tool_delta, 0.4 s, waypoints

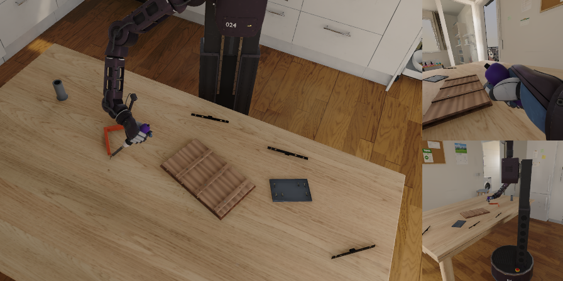R -164 1116 875, 80 58 -15, 6 -33 -94, 0, tips 31 55 85, 16 29 60, 5 27 60, -7 24 57, -19 28 49. Base. Camera 1208, 4 79 62, 100 -6 0

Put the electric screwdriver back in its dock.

R538514475500499500500t498505497i501509483m500513490r499512490l501509491
